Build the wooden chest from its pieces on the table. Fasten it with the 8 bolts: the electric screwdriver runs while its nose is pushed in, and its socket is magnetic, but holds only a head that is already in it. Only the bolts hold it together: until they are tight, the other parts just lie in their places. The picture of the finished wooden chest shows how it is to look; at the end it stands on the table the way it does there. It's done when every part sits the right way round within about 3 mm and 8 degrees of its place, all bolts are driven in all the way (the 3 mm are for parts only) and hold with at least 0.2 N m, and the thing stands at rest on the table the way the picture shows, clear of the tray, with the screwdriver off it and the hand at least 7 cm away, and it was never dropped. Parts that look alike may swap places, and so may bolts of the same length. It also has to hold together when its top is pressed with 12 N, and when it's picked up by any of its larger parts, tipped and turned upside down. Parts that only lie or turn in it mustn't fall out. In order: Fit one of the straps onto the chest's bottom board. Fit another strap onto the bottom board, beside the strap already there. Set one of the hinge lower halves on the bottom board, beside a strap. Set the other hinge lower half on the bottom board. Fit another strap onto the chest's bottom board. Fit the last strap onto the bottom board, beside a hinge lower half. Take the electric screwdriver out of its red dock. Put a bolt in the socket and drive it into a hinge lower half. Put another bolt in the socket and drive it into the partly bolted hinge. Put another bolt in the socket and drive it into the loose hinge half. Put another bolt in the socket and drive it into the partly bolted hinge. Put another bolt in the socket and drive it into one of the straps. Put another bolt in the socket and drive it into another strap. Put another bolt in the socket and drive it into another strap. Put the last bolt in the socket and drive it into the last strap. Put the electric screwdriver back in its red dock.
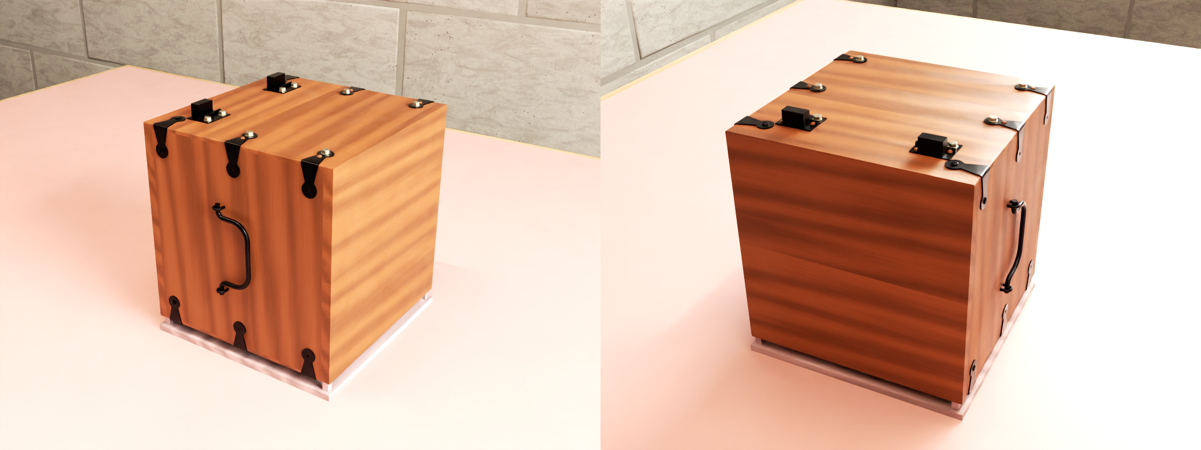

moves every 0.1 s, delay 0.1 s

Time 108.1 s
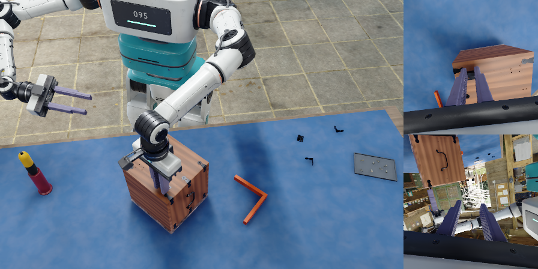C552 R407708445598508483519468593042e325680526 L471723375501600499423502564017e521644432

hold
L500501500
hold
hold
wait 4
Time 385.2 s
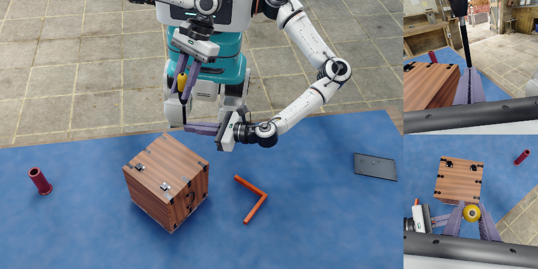C552 R484682431470590467424499565030e432617478 L485721434409526532533499594002e603688459

R500501500501488500500
R500500499501491500500
R501501499501495500500
hold
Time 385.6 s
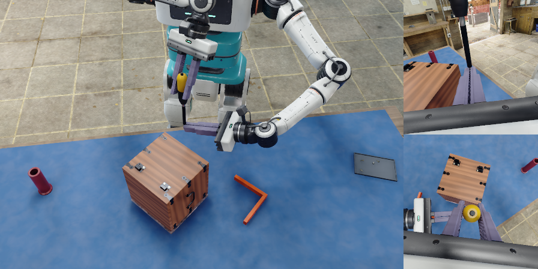C552 R484683431476590463415499552030e428617479 L485721434409526532533499594001e603688459

R500500501
hold
hold
hold
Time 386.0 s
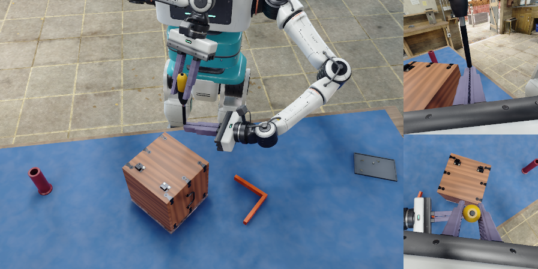C552 R484683431476590463415499552030e428617479 L485721434409526532533499594001e603688459

hold
hold
L500500500500500500514
L500500500500500500508
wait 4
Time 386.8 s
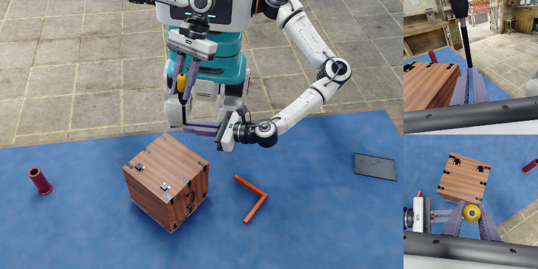C552 R484683431476590463415499552030e428617478 L485721434409526532533499594008e603688459

hold
hold
hold
L500500500
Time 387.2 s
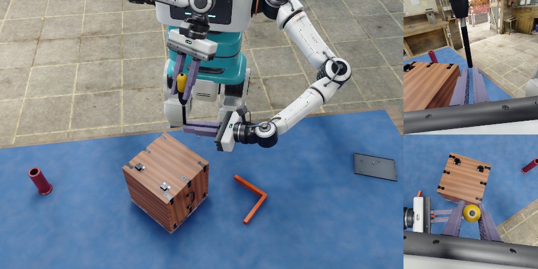C552 R484683431476590463415499552030e428617478 L485721434409526532533499594008e603688459

hold
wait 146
R500497500
R500494500
R500489500
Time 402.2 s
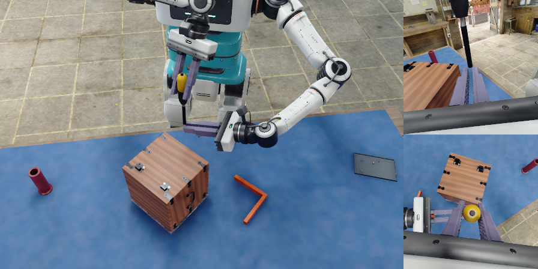C552 R484682431476590463415499552030e428617479 L485721434409526532533499594008e603688459

R500483501
R492477503
R480473507
R470478512
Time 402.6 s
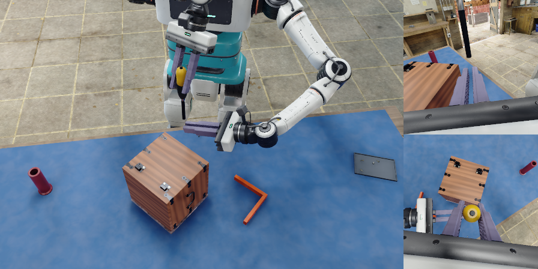C552 R483675432476590463415499552030e427615481 L485721434409526532533499594008e603688459

R463487515
R459493516e461500521
R456497516
R460499514
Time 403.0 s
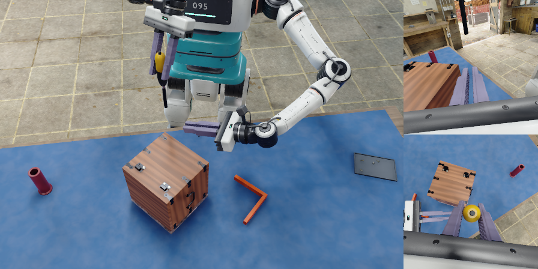C552 R467669438477590462414499552030e411613489 L485721434409526532533499594008e603688459

R469501512
R479501509
R487501505
R493500502
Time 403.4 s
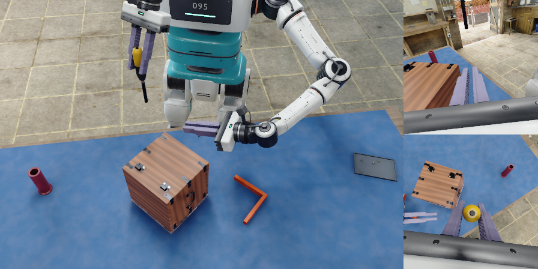C552 R452669443476590463415499552030e398616496 L485721434409526532533499594008e603688459

hold
hold
hold
hold
hold
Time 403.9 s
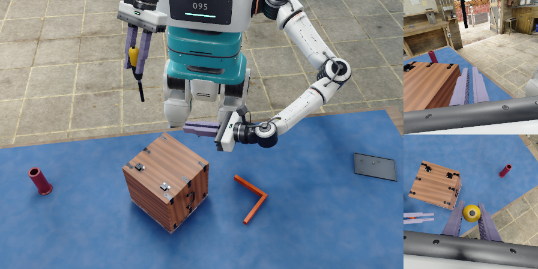C552 R451669443476590463415499552030e397617497 L485721434409526532533499594008e603688459

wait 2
L500501502497501500540
L501504505490502498540
L502509510480506495540
L503515517468513492540e506480497
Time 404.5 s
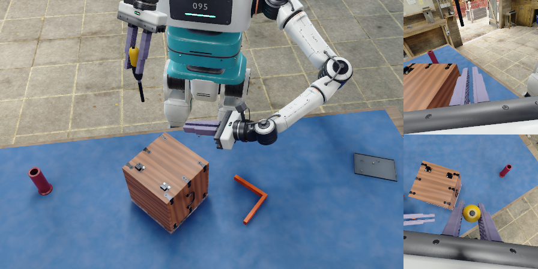C552 R451669443476590463415499552030e397617497 L486723436410532531535509593008e604687459

L505520521459518490540
L507521523456523489540
L507522524458528487540
L507523523461532485540
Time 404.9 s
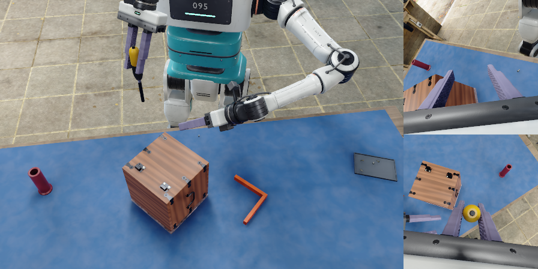C552 R451669443476590463415499552030e397617497 L488732446427563526564550558087e605678458

L508523523464535484524e476476481
Re499498503 L510523523467537483500
L510524523471539482500
L509526524476541481500
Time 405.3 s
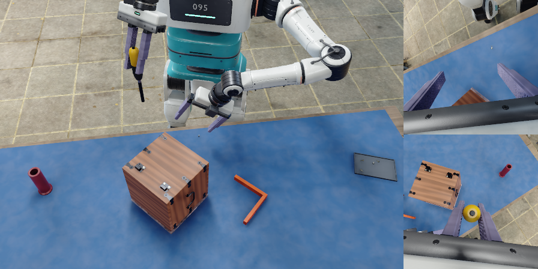C552 R451669443476590463415499552030e397617497 L493744457459590516589544486120e595668450

L509531523480542479500e439490483
Re498499499 L508537520484540479500
L505536516490531483500e443505494
L503526509496515491500
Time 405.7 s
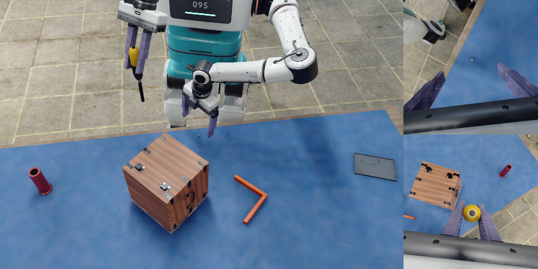C552 R451670443476590463415499552030e397615497 L497759467495600504568506427120e569665442

L501513502499504498500
L501508501
L500503501
hold
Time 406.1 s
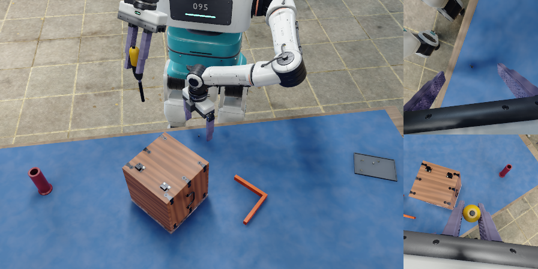C552 R451669443476590463415499552030e397617497 L498765467500600502562502421120e561668442

L500500500
hold
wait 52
L500500500500500500460
L500496500500496500460
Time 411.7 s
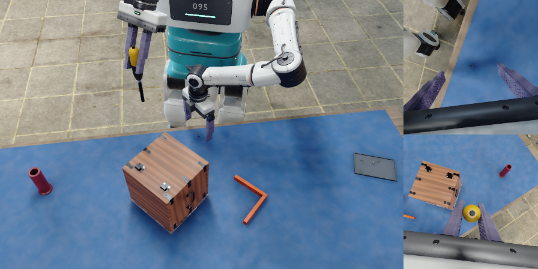C552 R451669443476590463415499552030e397617497 L498765467500600502562502422120e561668442

L501492500500490500460
L501492501500478500500
L500493501500465500460
L500496501500458500460
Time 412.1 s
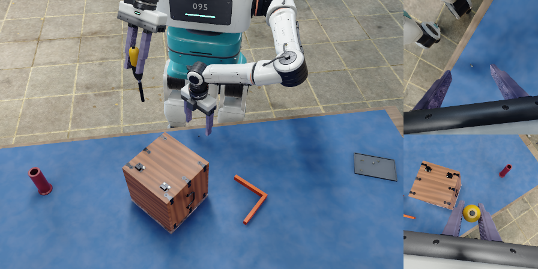C552 R451669443476590463415499552030e397617497 L498762468499600502580502440080e562667442

L500498501500456500460
L500500502500455500460
L500501501500455500460
L501502501500455500466
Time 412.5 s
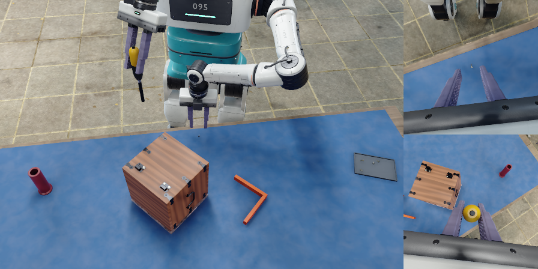C552 R451669443476590463415499552030e397617497 L497761469499600501600501504031e564670442

L500502500500455500500
L500502501500455500500
L500502501500455500500
L500503502500455500500e503509502
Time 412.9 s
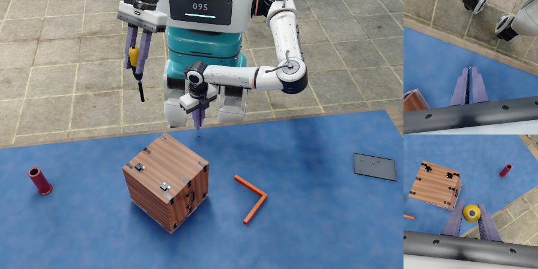C552 R451669443476590463415499552030e397617497 L496762469499600500574501567007e565675443

L500503501500455500500
L500504501500455500500
L501504501500455500500
L500504501499455500500
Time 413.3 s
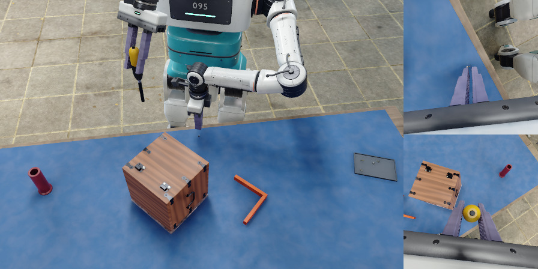C552 R451669443476590463415499552030e397616497 L496763468500600499514501599007e566680444

L500504502499455500500
L500505502500455500500
L500506501500455500500
L500506501500454500500
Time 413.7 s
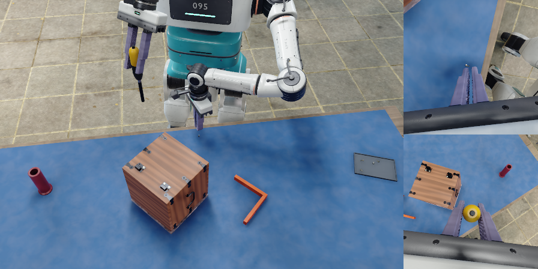C552 R451669443476590463415499552030e397616497 L496765468501600499447501585007e568687447

L501505501499454500500
L501506501499455500500
L500507501500456500500e502514507
L500507501500467500500
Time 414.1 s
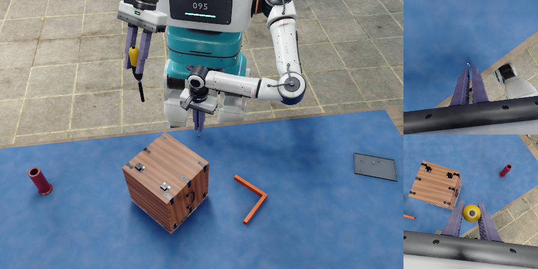C552 R451669443476590463415499552030e397616497 L497768468502600500405502531007e569695450

L500508501500481500500
L500507500500491500500
L500504500500497500500
L500502500
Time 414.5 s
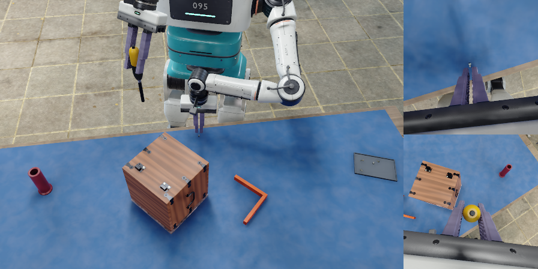C552 R451669443476590463415499552030e397616497 L497771468502600501400502504007e570699452

hold
hold
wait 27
L500501500
L500503500500501500500
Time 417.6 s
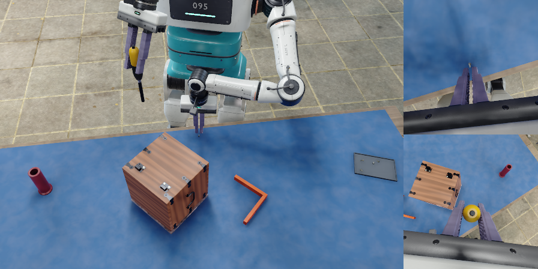C552 R451669443476590463415499552030e397616497 L497772468502600500400502504007e570699452

L501505500500502500500
L501507500
L501508500500501500500
L500506500
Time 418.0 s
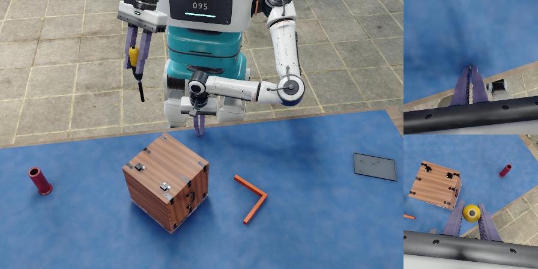C552 R451669443476590463415499552030e397616497 L497774468502600500400502506007e570699452

L500504500
hold
L500501500
hold
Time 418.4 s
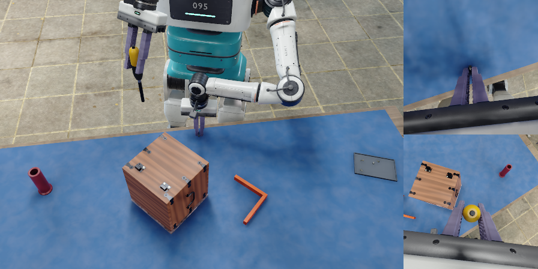C552 R451669443476590463415499552030e397616497 L497776468502600500400502507007e570700453

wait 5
L500500500500500500493
hold
hold
hold
hold
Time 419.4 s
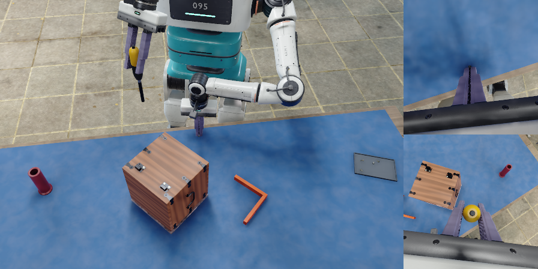C552 R451669443476590463415499552030e397616497 L497776468502600500400502507002e570700453

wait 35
L500498501
L500494501
L499487499500501501500
L499481497500504503500
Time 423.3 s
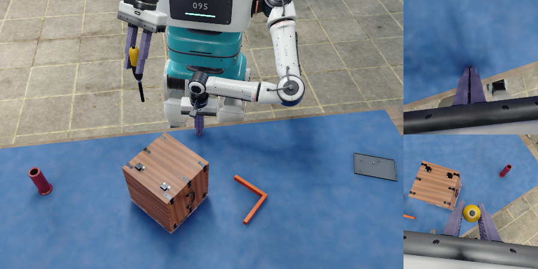C552 R451669443476590463415499552030e397616497 L497774468502600500400502507002e570700453

L500475491502511507500
L500472485503518512500
L501473482503523516500
L501476481502525519500
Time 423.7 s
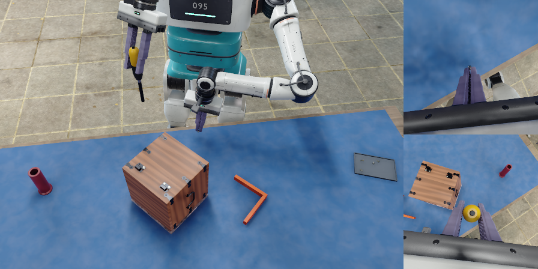C552 R451669443476590463415499552030e397616497 L497763463488599504405488527002e578694451

L500477481500526520500
L499478481498526521500
L499480480497525522500
R500498501 L500482481495524522500
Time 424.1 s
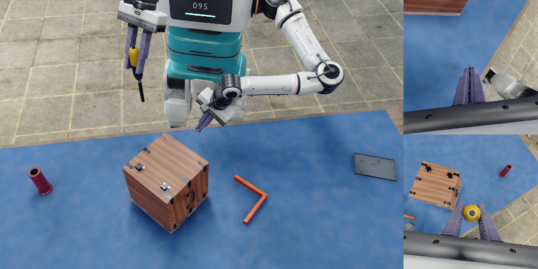C552 R451669443476590463415499552030e397616497 L496752455461591513431462561002e596688455

R500493501 L500482481493523522500
R501486500 L499481481491522523500
R504478499 L499481481490521524500
R511475496500501500500 L499482481489519524500
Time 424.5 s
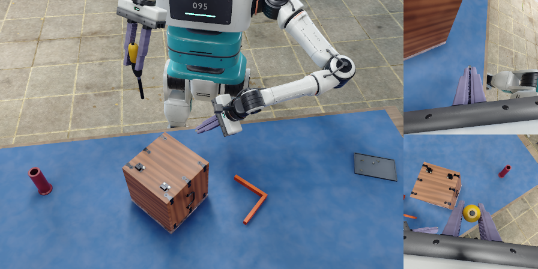C552 R451665443476590463415499552030e397615498 L496743447438575521471452583002e607688462

R525483490500504500500 L499482482487518525500
R538495485500507500500 L498481482486517526500
R544507483499507500500e547490478 L496480482485515526500
R543515484499507500500 L493478483484513526500
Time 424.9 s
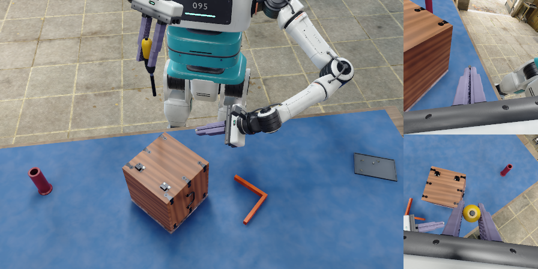C552 R464660438473590466419498558030e409611492 L495734438419552528511467594002e608694467

R539520486499506500500 L488477485483511525500
R535526487499505500500 L485478488485508522500
R526531490499504500500 L484484495490505514500
R517530494 L485490502496502506500
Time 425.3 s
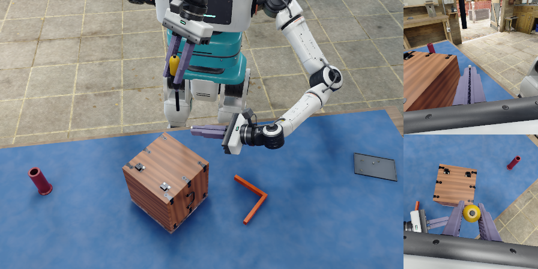C552 R481670432470590468425498566030e429611483 L490724433409528531532497595002e602702467

R507521498500501499500 L488494504499500502500
R501511500 L493496503
R500505501 L496498502
R500503501 L498499501
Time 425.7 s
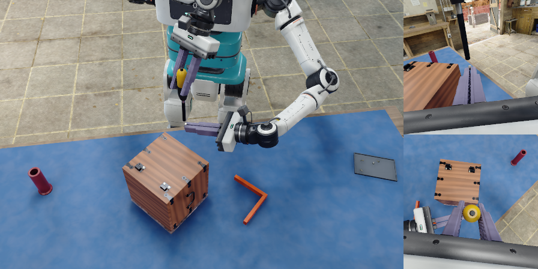C552 R483679431470590468426499567030e433615479 L486721434409526532533500595002e600703466

hold
hold
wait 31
R501500500
R501501500
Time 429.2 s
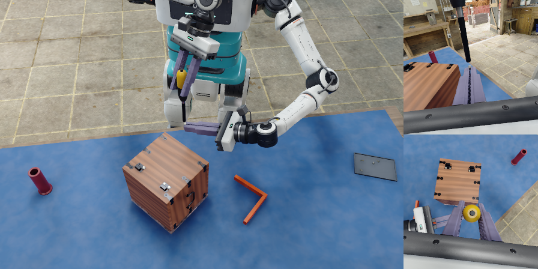C552 R483679431470590468426499567030e433615479 L486721434409526532533499595002e599703466

R501503500
R501504500
R500504501
R500503501
